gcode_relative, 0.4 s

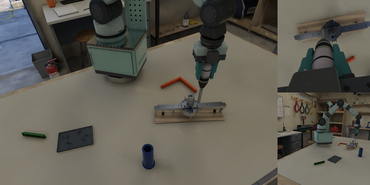R 224 447 245, 0 1 -100, 32 -95 -1, 36. Camera 799 422 670, -68 -28 -68, -32 94 -7

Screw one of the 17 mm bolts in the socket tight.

G91 G1 X-3.7 Y-1.6 Z-9.1 A0.0 B0.0 C0.0 S0.0
